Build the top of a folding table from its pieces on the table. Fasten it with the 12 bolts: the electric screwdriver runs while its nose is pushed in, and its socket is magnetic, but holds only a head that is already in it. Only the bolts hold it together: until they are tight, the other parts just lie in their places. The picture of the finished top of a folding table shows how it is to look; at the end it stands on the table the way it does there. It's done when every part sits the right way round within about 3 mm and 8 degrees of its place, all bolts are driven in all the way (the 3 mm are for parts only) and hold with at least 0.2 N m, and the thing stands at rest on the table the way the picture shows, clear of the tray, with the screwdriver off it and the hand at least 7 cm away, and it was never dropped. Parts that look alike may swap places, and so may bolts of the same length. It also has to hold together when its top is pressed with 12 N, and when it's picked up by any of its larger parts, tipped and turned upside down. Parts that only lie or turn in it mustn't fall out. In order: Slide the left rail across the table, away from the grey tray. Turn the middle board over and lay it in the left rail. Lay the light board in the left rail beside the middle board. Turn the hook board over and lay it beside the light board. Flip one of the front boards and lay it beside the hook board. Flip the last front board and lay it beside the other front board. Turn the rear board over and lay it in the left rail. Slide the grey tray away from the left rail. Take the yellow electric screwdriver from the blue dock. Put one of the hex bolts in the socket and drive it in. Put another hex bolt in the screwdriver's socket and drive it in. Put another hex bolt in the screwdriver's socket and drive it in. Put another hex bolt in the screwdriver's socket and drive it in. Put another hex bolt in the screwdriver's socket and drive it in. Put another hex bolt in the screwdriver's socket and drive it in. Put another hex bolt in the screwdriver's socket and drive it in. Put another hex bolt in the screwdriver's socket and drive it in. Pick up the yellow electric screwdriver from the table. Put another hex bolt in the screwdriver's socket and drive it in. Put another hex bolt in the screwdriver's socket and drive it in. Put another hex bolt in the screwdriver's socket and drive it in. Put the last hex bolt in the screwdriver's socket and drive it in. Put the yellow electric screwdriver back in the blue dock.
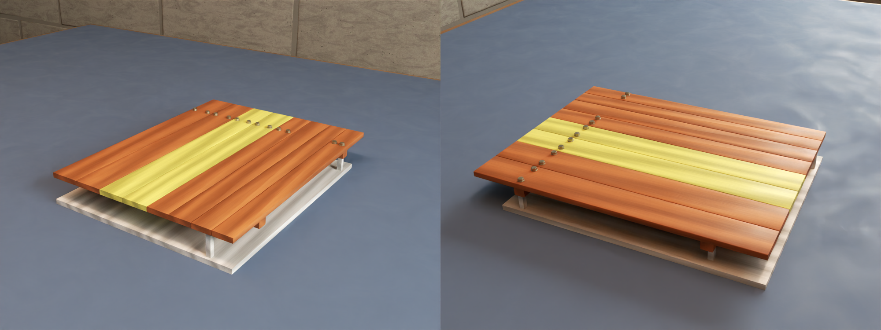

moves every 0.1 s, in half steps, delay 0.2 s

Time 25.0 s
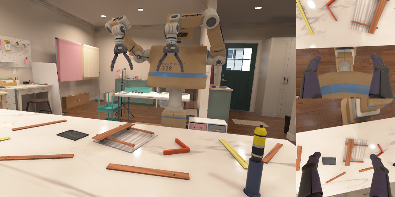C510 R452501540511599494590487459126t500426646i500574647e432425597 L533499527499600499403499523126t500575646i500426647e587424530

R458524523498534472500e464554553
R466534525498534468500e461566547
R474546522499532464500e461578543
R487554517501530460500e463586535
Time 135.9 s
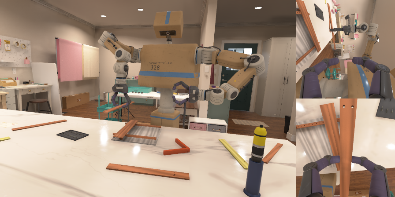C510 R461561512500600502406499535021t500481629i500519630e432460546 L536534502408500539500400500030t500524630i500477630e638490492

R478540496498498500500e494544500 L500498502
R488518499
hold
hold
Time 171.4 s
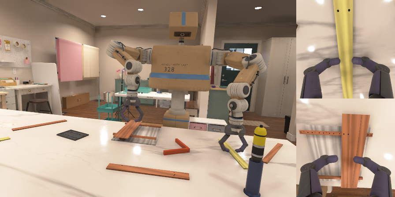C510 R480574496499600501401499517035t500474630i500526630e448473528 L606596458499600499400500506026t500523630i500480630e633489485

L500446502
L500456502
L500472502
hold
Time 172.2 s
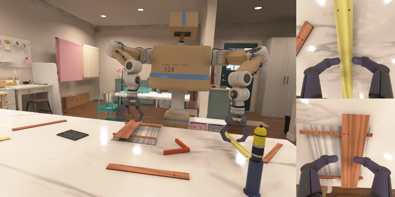C510 R480574496499600501401499517035t500474630i500526630e448473528 L606584458500600499400500506026t500522630i500480630e637481484

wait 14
Lt500486492
hold
hold
hold
hold
hold
hold
hold
hold
R498492506 L494494504
R495484512 L485494509
R490470525 L465492517
R483452539 L444488526500498500500
R478436552 L422484534
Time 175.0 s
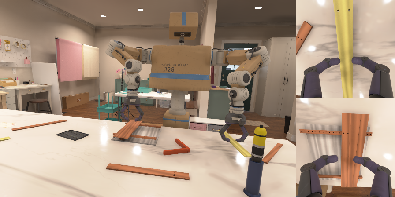C510 R479573496499600501401499517035t500474630i500526630e447472528 L605583459500600499400500506026t500522630i500480630e636481484

R472424560 L409484539
R471420562 L397482542
R472426558 L399480542500498500500i500520489
R480440548 L403482539500498502500
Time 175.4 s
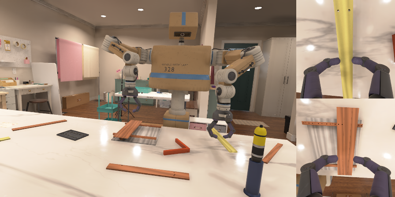C510 R475560506499600500401499517035t500474630i500526630e438464537 L589581465500600499400500505026t500522630i500480630e626481483

R486454533 L403482539500498502500
R494472521 L416482536
R497486510 L434486529
L453490522
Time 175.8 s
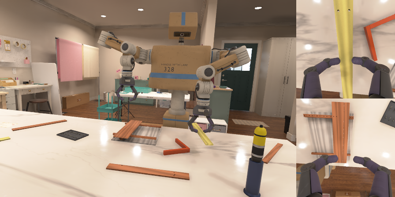C510 R470548516500600500401500517035t500474630i500526630e431456547 L569578472499600499400499504026t500522630i500480630e609481484

R502496502 L475492512
L492494505
hold
hold
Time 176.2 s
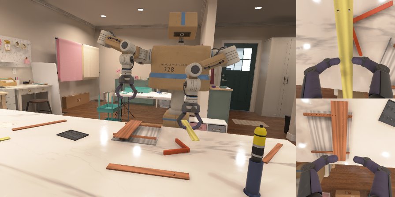C510 R469546517500600501401499517035t500474630i500526630e430456548 L556576478499600499400499503026t500522630i500480630e600481486

hold
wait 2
B500499500
B500492495
B501479487
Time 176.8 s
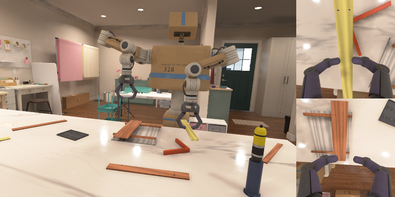C510 R469546517500600501401499517035t500474630i500526630e430456548 L555575478499600499400499503026t500522630i500480630e600481486

B502464479
B502452472
B502446468
B502442466
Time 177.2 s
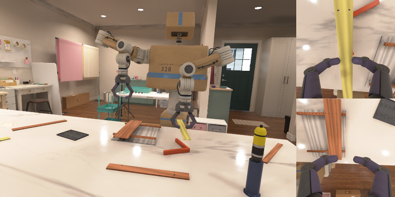C510 R459546522499600501402499520035t500474630i500526630e421456555 L544576479498600499400498507026t500522630i500480630e587481487

B502447469
B502454473
B501467480
B501481489
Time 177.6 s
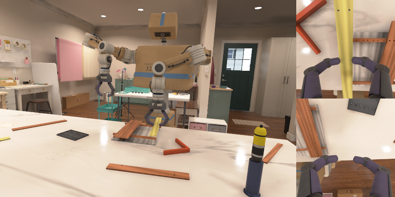C510 R430546537500600501404500530035t500474630i500526630e396456573 L511575487499600499401499516026t500522630i500480630e556481489

hold
hold
hold
hold
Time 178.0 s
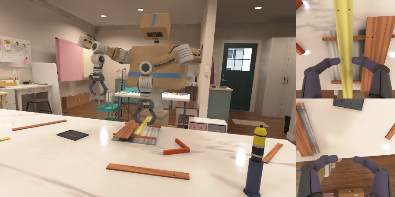C510 R420546544500600501406500533035t500474630i500526630e388455580 L498575490499600499402499520026t500522630i500480630e545481491

hold
hold
hold
hold
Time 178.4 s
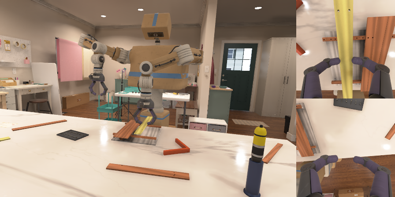C510 R420546544500600501406499533035t500474630i500526630e387456581 L498575490499600499402499520026t500522630i500480630e544481491

Li500520490
hold
hold
hold
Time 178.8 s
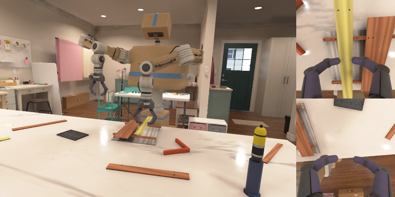C510 R420546544500600501406499533035t500474630i500526630e387456580 L499575490499600499402499520026t500522630i500480630e544481491

Li500520489
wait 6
L504502502
L504510502
L502518502
L502522502
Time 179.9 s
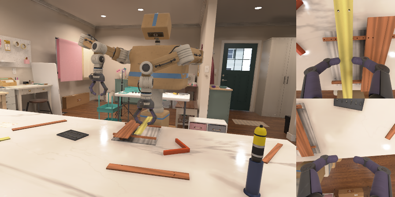C510 R420546544500600501406499533035t500474630i500526630e387456580 L499576490499600499402499520026t500522630i500480630e544481491

L502520502
L504514502
L504506502
L502500502
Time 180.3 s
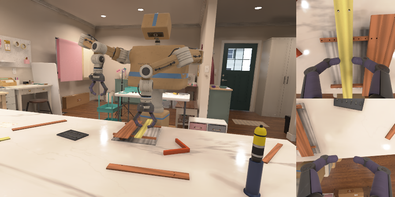C510 R420546544500600501406499533035t500474630i500526630e387456580 L499581490499600499402499520026t500522630i500480630e543484492

hold
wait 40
Lt500487493
L501498508500500502500t500490494i500515492
L495500518500500504500t500492495i500512494
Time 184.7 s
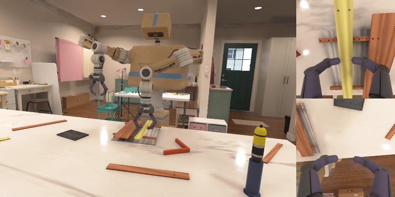C510 R420546544500600501406499533035t500474630i500526630e387456580 L499582490499600499402499520026t500522630i500480630e543485492

L488504533500500506500t500493496i500510495
L482508548500500506500t500494497i500509496
L480508554501500508500t500495497i500508497
L480508552501500508500i500507497
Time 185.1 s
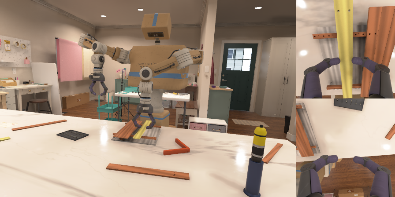C510 R420546544500600501406499533035t500474630i500526630e387456580 L497583495496600500402496520026t500522630i500480631e543486492

L481510542500498506500t500496498
L484512529500498506500i500506497
L491508517500500504500t500497498
L497508508
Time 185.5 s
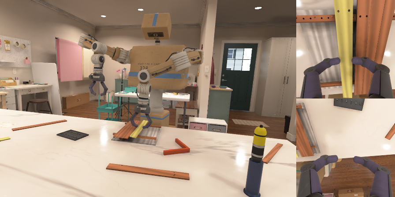C510 R420546544500600501406499533035t500474630i500526630e387456580 L492585504492600500402492519026t500522630i500480631e541489494

hold
L500502502i500505498
hold
L502500504
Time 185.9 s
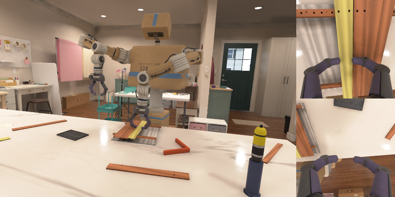C510 R420546544500600501406499533035t500474630i500526630e388456580 L490587506490600500402491519026t500523629i500480630e540491495

hold
L502498502t500497499
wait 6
L502500502t500498499i500503499
Lt500499500i500501500
Lt500502500i500498500
Lt500504500i500496500
Lt500506500i500493500
Lt500507501i500494500
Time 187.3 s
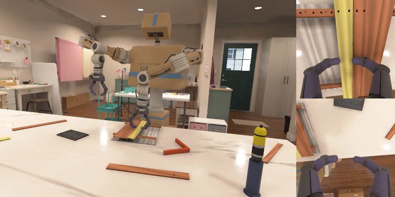C510 R420546544500600501406499533035t500474630i500526630e387456580 L490588506490600500402491519026t500523629i500480630e540491495

Lt500506502
hold
Lt500503502
Lt500502502
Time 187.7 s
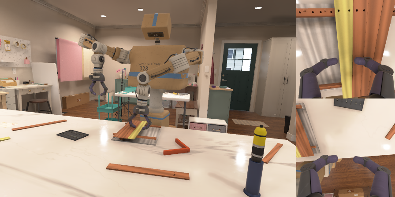C510 R420546544500600501406499533035t500474630i500526630e388456580 L490588506490600500402490519039t500528629i500473630e540491495

L502496500
L502494500t500501502
L502492496500500498500t500500501
L499488488500500496500t500499501
L496484476498500494500t500498500
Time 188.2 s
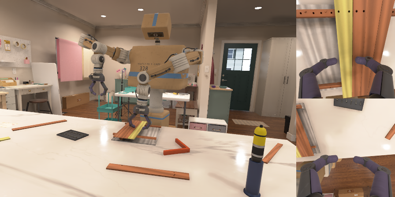C510 R420546544500600501406499533035t500474630i500526630e388456580 L490587506490600500402491519041t500531631i500473630e540491495

L495484464497500492500t500498499
L493486458499500492500t500498499
L493490462499502492500
L496492472
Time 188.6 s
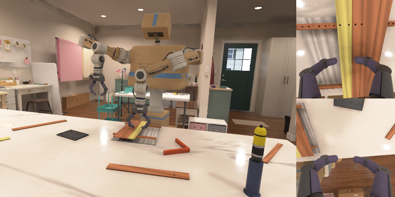C510 R420546544500600501406499533035t500474630i500526630e388456580 L489585500495600499402496519039t500529631i500473630e537489496

L499494486498500498500
L502496496
L504498500
L504498500500500500500
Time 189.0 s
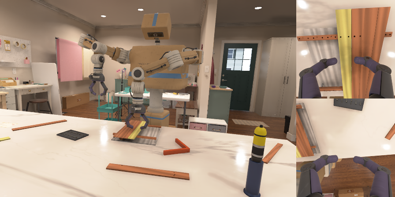C510 R420546544500600501406499533035t500474630i500526630e388456580 L487584495498600499402499520039t500528630i500473630e532488499

hold
hold
hold
hold
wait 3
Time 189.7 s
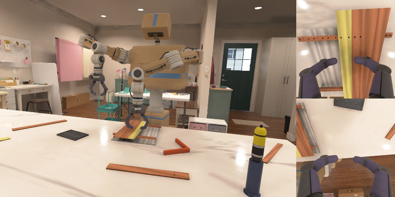C510 R420546544500600501406499533035t500474630i500526630e388456580 L487584494499600499402499520039t500528630i500473630e532488499

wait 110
L502496502
L504486502
L506474502t500501500i500499501
L516464493498498500500
L527460484494498502500
L546464468490498505500i500499500
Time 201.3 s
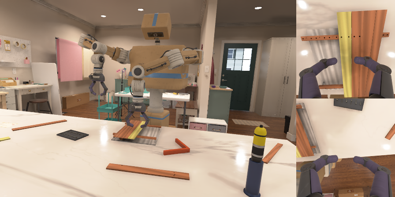C510 R420546544500600501406499533035t500474630i500526630e388456580 L488580494498600499402499520039t500528630i500472631e533486499

L561474455488496505500
L574482442486494507500
L582492438484494507500
L585496435484492507500
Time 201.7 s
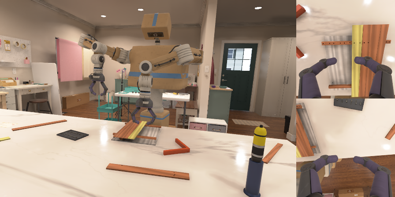C510 R420546544500600501406499533035t500474630i500526630e388456580 L496575488496600492402497518041t500529630i500471631e544480491

L586498437482492505500
L586498437482492503500
L586498437482492503500
L585498435480492503500
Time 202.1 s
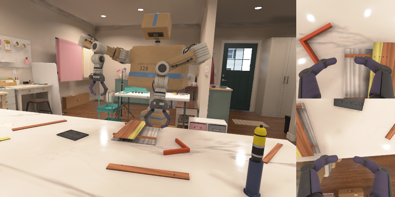C510 R420546544500600501406499533035t500474630i500526630e387456580 L516574472491597478401494513041t500529630i500471631e563479484

L585498435480492503500
L586500437482490501500
L585500435480490501500e563498505
L583498436480490500500
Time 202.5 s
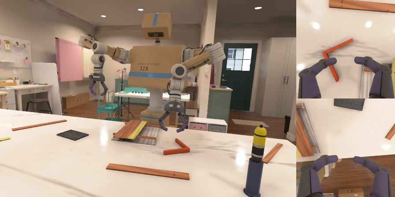C510 R420546543500600501406499533035t500474630i500526630e387456580 L534575458491593465401493507041t500529630i500471631e580478483

L583496436480490500500
L581496436482490499500
L584498438482488497500e553520516
L584496438480488498500
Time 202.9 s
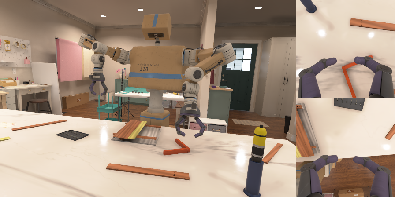C510 R420546543500600501406499533035t500474630i500526630e387456581 L551575444494587452400494501041t500529630i500471631e594478485

L584498440480488498500
L586500437482486495500
L582496438482486495500e521520508
L576498442482486495500
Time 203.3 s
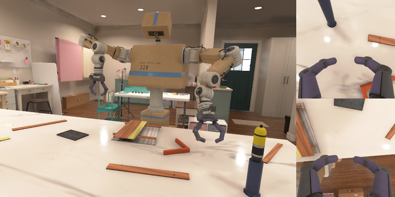C510 R421546543500600501406499533035t500474630i500526630e387455580 L569575429501580440400496492041t500529630i500471631e605481488

L570498445484488495500
L557494454488490495500
L542498469490492495500
L523496484
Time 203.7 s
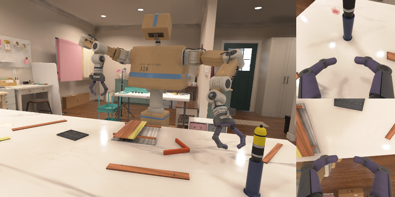C510 R421546543499600501406499533035t500474630i500526630e387456581 L586576416510573432401498483041t500529630i500471631e608485490

L510496495
L502496502498498500500
hold
L498496502500500500500
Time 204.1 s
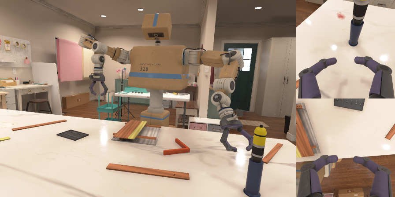C510 R421546543500600501406499533035t500474630i500526630e388456581 L590576412513570430402499480041t500529630i500471631e608486490

hold
hold
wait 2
B501495495
B505483484
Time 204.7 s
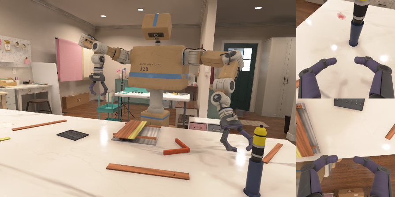C510 R421546543500600501406499533035t500474630i500526630e388456581 L590576412514570430402499480041t500529630i500471631e608486490

B508469470
B511457458
B512450451
L500496504 B513449450
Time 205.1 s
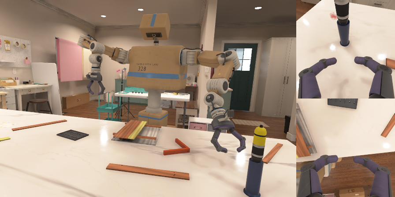C510 R412546549499600501407499537035t500474630i500526630e380456588 L575576410510570429401498485041t500529630i500471631e596486487

B511457457
B508468468
B505482482
B504489489
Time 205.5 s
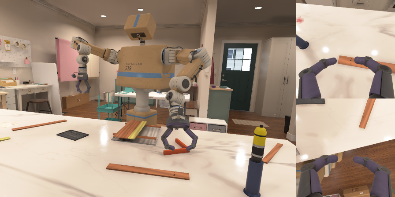C510 R385546568500600501413500550035t500474630i500526630e361456611 L528575408501570428400499498041t500529630i500471631e561486481

B509483481
B516470467
B521460457
B523454450
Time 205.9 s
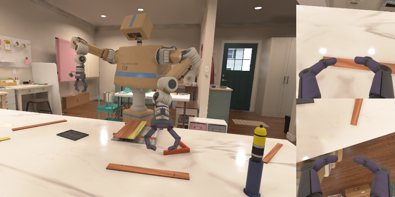C510 R379545576499600501416499555035t500474630i500526630e354456620 L512576408496570429400498504041t500529630i500471631e546486479

B523454450
B520462458
B515472469
B507486484
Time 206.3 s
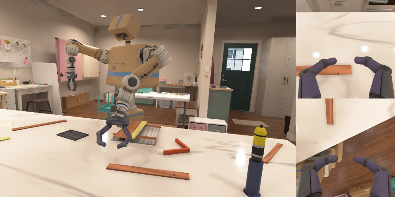C510 R354547595501600501425500566035t500474630i500526630e338456642 L463575410487570430402499518041t500529630i500471631e509486476

B506491488
B514483479
B523472465
B530464454
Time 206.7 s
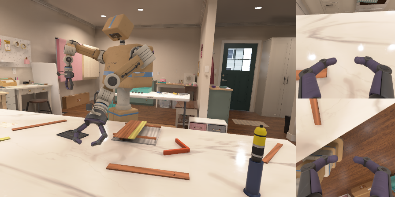C510 R346546605500600501429499571035t500474630i500526630e332456652 L443576413482570431403499524041t500529630i500471631e492486475

B533460450
B532461452
B527467458
B519478471
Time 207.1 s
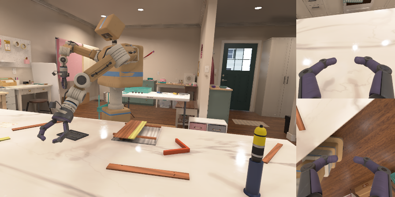C510 R330546619501600501437499578035t500474630i500526630e321456671 L406576418475570433406499534041t500529630i500471631e457486475

B510489485
B507493490
B513489483
B523483473
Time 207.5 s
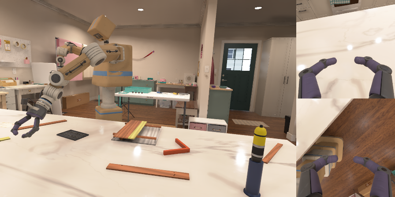C510 R317546635500600501446500584035t500474630i500526630e314456684 L371575427468570436410499544041t500529630i500471631e433486477

B530477464
B534473457
B535472456
B533474459
